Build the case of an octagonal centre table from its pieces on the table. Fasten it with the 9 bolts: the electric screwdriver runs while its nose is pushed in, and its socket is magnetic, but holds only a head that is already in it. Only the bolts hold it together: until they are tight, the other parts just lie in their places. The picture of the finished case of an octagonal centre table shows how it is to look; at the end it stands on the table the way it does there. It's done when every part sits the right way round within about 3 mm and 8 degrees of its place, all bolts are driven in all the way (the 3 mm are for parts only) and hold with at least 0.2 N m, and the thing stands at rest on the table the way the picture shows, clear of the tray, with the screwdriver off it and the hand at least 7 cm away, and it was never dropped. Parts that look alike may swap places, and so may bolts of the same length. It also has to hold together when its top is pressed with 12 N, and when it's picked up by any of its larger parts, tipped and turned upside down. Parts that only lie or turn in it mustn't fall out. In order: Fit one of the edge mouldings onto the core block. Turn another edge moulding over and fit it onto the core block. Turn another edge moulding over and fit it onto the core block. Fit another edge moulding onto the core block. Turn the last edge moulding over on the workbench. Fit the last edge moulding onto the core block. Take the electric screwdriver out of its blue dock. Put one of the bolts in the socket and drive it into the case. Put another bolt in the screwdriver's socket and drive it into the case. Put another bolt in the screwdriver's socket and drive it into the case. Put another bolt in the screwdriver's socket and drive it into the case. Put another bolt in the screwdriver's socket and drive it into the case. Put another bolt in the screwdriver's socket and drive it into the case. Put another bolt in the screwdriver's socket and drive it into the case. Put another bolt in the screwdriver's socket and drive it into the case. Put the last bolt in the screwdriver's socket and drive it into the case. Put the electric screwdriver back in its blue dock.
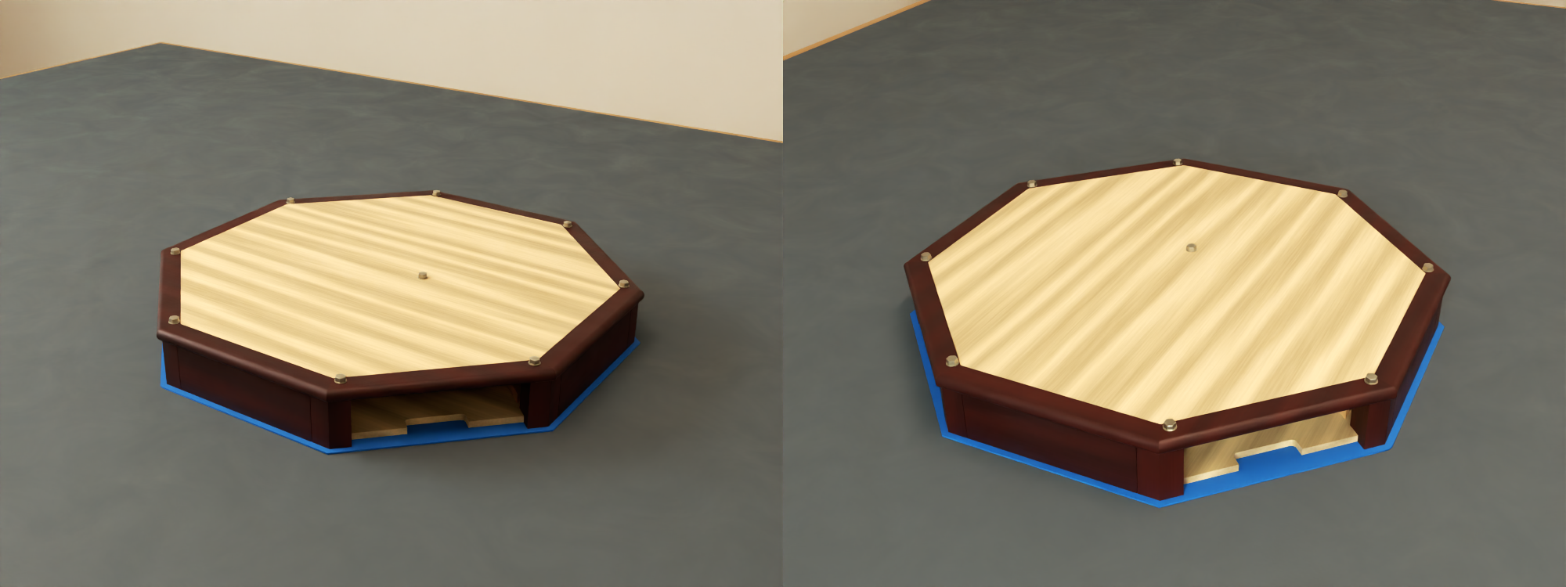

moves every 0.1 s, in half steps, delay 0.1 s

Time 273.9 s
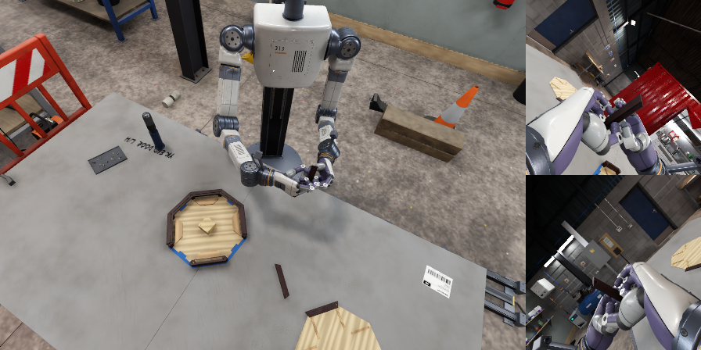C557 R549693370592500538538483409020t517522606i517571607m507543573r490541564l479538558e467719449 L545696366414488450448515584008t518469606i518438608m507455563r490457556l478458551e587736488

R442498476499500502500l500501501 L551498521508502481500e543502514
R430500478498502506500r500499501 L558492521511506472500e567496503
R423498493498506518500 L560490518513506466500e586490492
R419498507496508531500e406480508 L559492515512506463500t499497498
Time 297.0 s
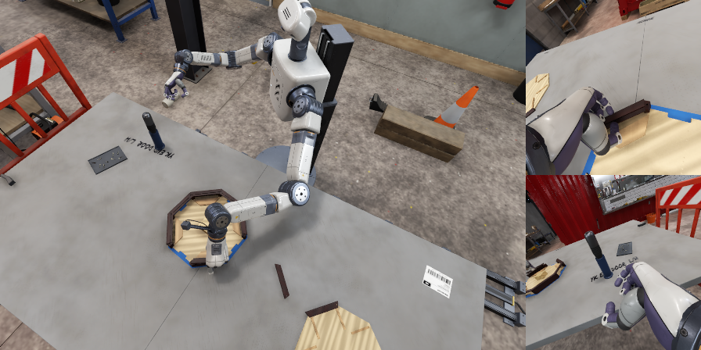C557 R405732502539558429413498450020t517522606i517571607m507543574r490540566l479539559e466740597 L460758314483598508489490599007t517468606i518438608m507455563r490457556l478458551e538729373

L500504500
L502502501
Lt501497498
L501500503
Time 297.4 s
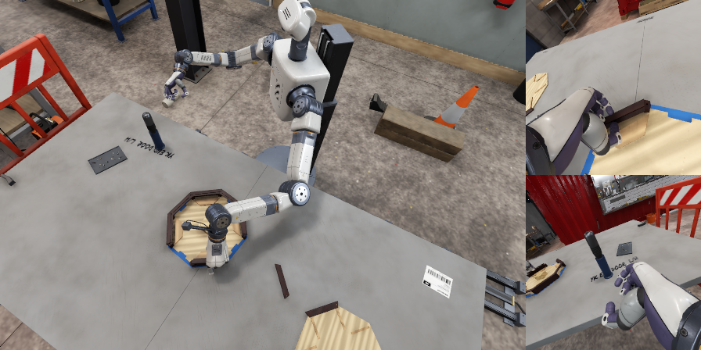C557 R405732502539558429413498450020t517522606i517571607m507543574r490540566l479539559e466740597 L460758314483598508489490599007t517468606i518438608m507455563r490457556l478458551e538729373

L497500501
hold
L498500496
L502500497
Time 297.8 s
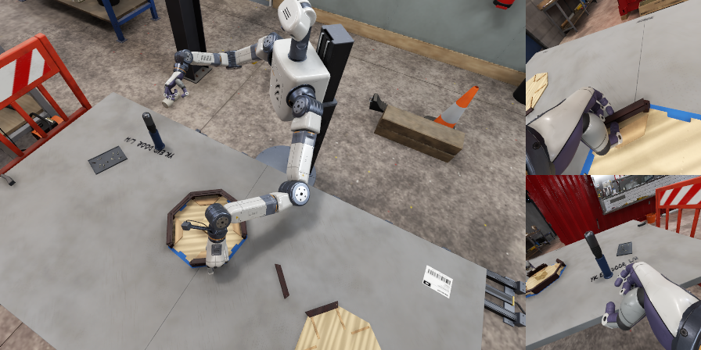C557 R405732502539558429413498450020t517522606i517571607m507543574r490540566l479539559e466740597 L459758314483598508489490599007t517469606i518438608m507455563r490457556l478458551e538729373

L503500499
hold
L499502502
hold
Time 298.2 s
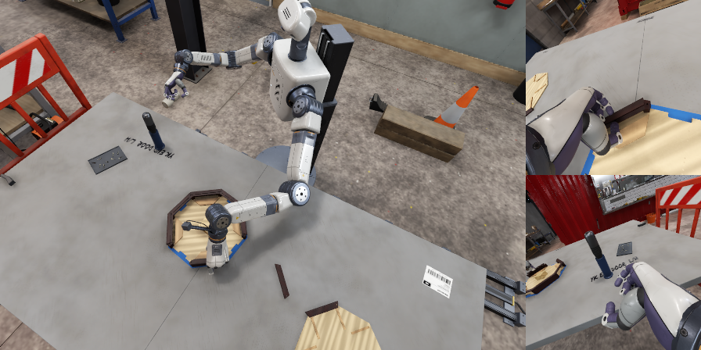C557 R405732502539558429413498450020t517522606i517571607m507543574r490540566l479539559e466740597 L460758314483598508489490599007t517469606i518438608m507455563r490457556l478458551e538729373

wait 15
L500500500
hold
hold
hold
hold
hold
hold
hold
hold
hold
hold
hold
hold
Lt500497498
hold
hold
hold
hold
hold
hold
hold
hold
hold
hold
hold
hold
L500498500501498498500
L500496500501496496500
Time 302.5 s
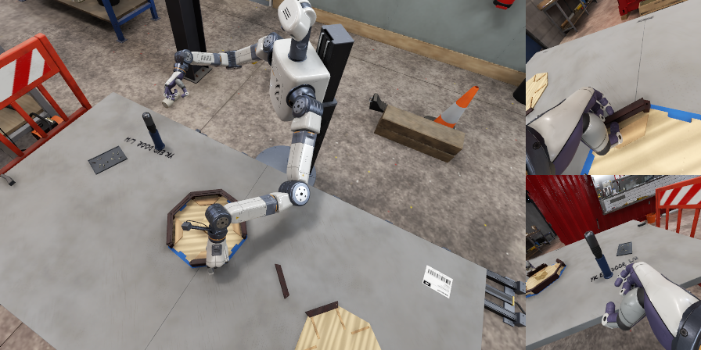C557 R405732502539558429413498450020t517522606i517571607m507543574r490540566l479539559e466740597 L460759314483598508489490599007t517469606i518438608m507455563r490457556l478458551e538729373

hold
L497500501
L500502500
hold
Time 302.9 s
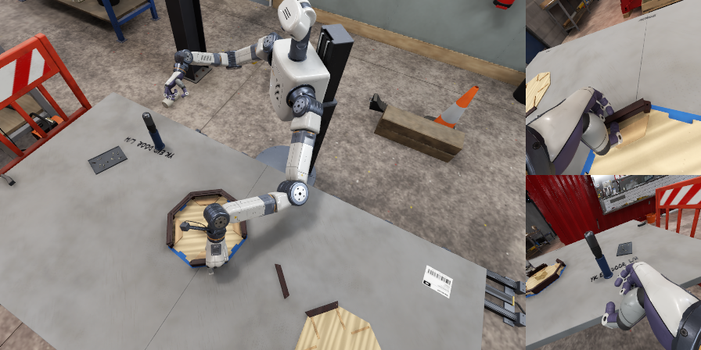C557 R405732502539558429413498450020t517522606i517571607m507543574r490540566l479539559e466740597 L460758314484598508487490599007t517469606i518438608m507455563r490457556l478458551e537729373

L500502500
L499502502
L497500501
L498500499
L501500498
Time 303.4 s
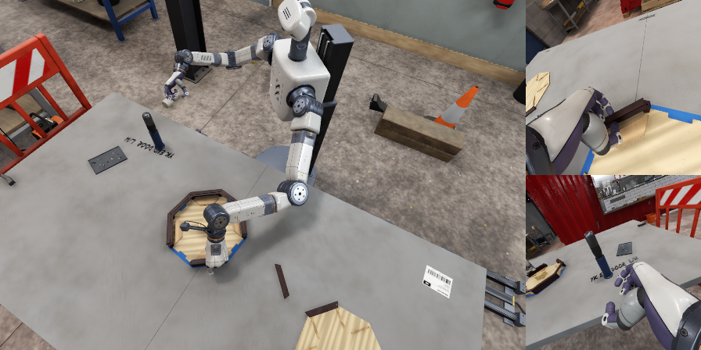C557 R405732502539558429413498450020t517522606i517571607m507543574r490540566l479539559e466740597 L459759314484598508487490599007t517469606i518438608m507455563r490457556l478458551e537729373

hold
hold
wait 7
Lt500497497i501504499
hold
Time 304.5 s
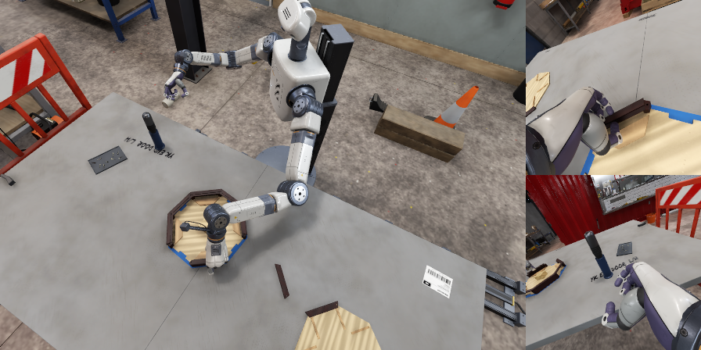C557 R405732502539558429413498450020t517522606i517571607m507543574r490540566l479539559e466740597 L460759314484598508487490599007t517469606i518438608m507455563r490457556l478458551e537729373

hold
hold
L499502502
hold
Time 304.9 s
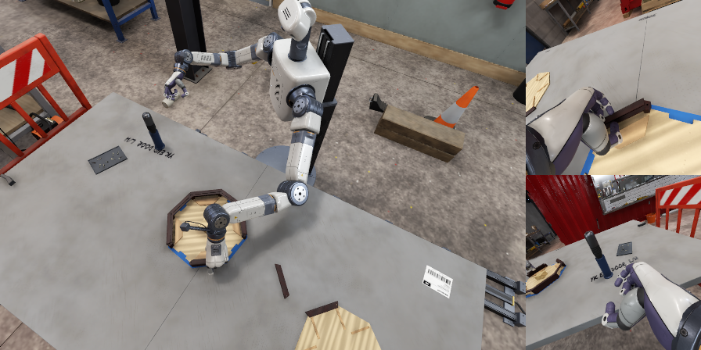C557 R405732502539558429413498450020t517522606i517571607m507543574r490540566l479539559e466740597 L460759314484598508487490599007t517468606i518438608m507455563r490457556l478458551e537729373

hold
hold
hold
L500500500
hold
Lt499498498
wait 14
Lt500498499
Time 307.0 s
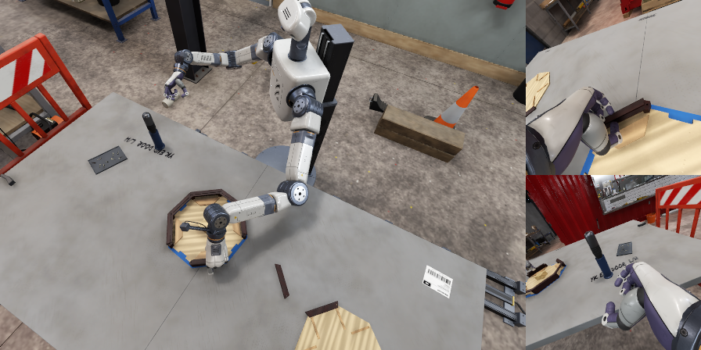C557 R405732502539558429413498450020t517522606i517571607m507543574r490540566l479539559e466740597 L460759314484598508487490599007t517468606i518438608m507455563r490457556l478458551e537729373

hold
hold
Lt500498498i501505498
hold
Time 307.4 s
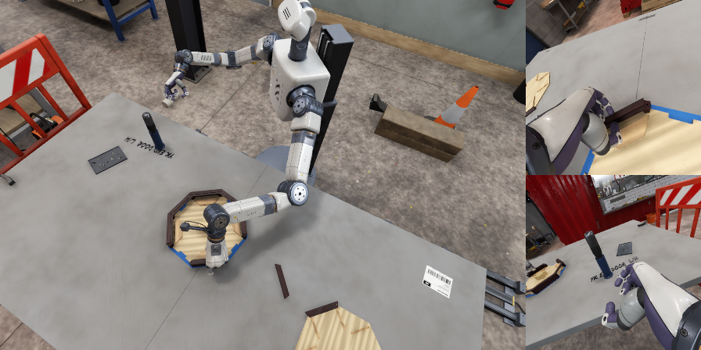C557 R405732502539558429413498450020t517522606i517571607m507543574r490540566l479539559e466740597 L460759314484598508487490599007t518468606i518438608m507455563r490457556l478458551e537729373

hold
Li500504498
hold
hold
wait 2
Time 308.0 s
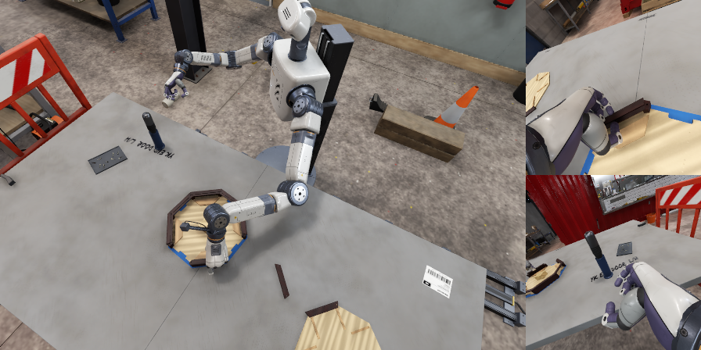C557 R405732502539558429413498450020t517522606i517571607m507543574r490540566l479539559e466740597 L460759314484598508487490599007t517468606i518438608m507455563r490457556l478458551e537729373

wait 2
L499500502497500501500
L499502502493498500500
hold
L500500500494498498500e504496498
Lt501496499i501506498
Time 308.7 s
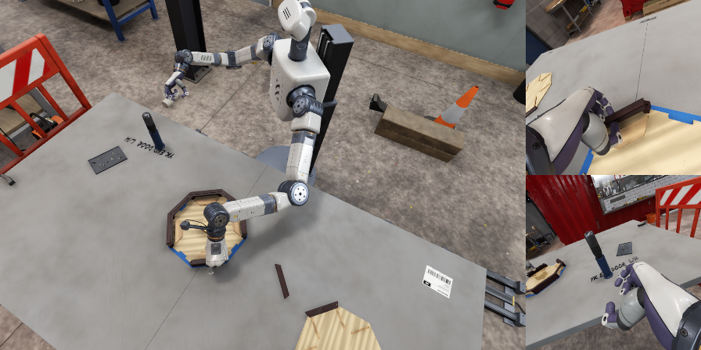C557 R405732502539558429413498450020t517522606i517571607m507543574r490540566l479539559e466740597 L459759314484599504486493599006t517468606i518439608m507455563r490457556l479458551e537729373

L500500500
Li501505498
Lt500496498
hold
